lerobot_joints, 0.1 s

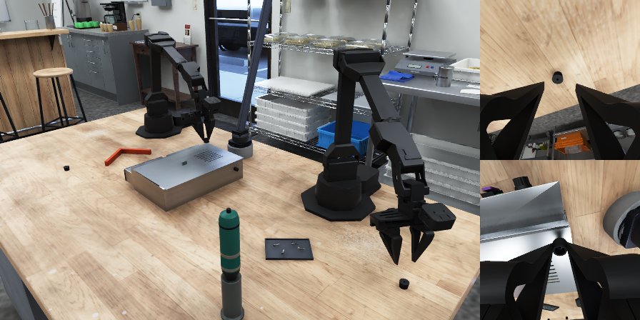R joints 79 12 99 0 55 -2, 145 -28 107, 4 24 -97, -99 16 0, 18. L joints -56 -3 128 1 41 1, 254 750 64, 15 21 -97, -83 55 -1, 40. Camera 943 953 587, -64 -65 -41, -71 71 -2
{"right_j1.pos": 78.9, "right_j2.pos": 11.8, "right_j3.pos": 98.7, "right_j4.pos": 0.4, "right_j5.pos": 55.4, "right_j6.pos": -1.9, "right_grip.pos": 27, "left_j1.pos": -55.5, "left_j2.pos": -3.4, "left_j3.pos": 128.0, "left_j4.pos": 0.6, "left_j5.pos": 40.5, "left_j6.pos": 0.5, "left_grip.pos": 60}

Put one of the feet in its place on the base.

{"right_j1.pos": 78.9, "right_j2.pos": 12.3, "right_j3.pos": 99.0, "right_j4.pos": 0.5, "right_j5.pos": 54.5, "right_j6.pos": -2.2, "right_grip.pos": 22, "left_j1.pos": -55.7, "left_j2.pos": -3.4, "left_j3.pos": 128.0, "left_j4.pos": 0.6, "left_j5.pos": 40.5, "left_j6.pos": 0.4, "left_grip.pos": 60}
